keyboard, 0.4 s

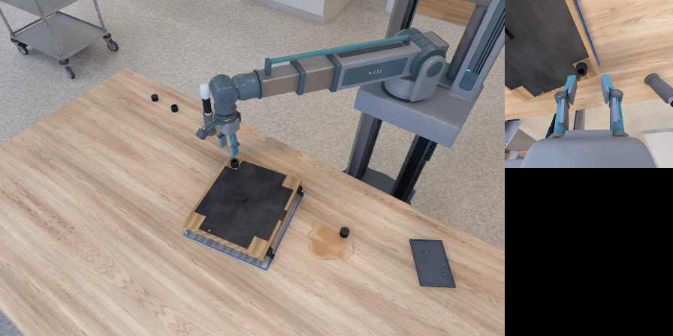R -91 893 859, 0 100 1, -69 0 72, 42. Base. Camera 1032, -1 76 65, 100 2 0

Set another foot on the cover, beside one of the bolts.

B 0 -95 -0.1
